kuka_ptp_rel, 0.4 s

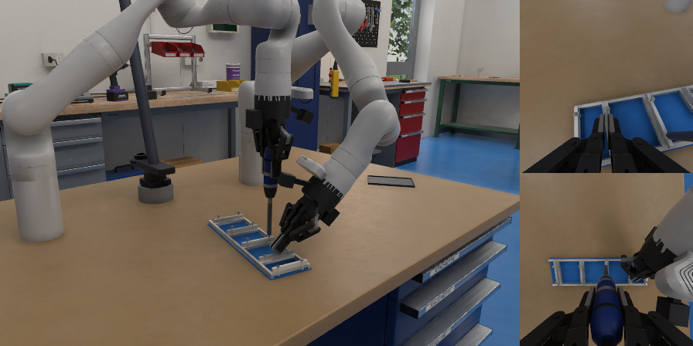R joints 78 54 75 80 -51 84 -108, 454 29 185, 0 0 -100, 97 -24 0, 31. L joints 10 59 -10 78 -40 58 -55, 531 -11 49, -27 -61 -74, -91 41 0, 4. Camera 1093 -584 408, -71 65 -26, 67 74 1

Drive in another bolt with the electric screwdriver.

R: PTP_REL {A1 0.15, A2 0.87, A3 0.64, A4 0.58, A5 -1.03, A6 -0.09, A7 0.79}
R: GRIP(0.0)
L: GRIP(7.0)
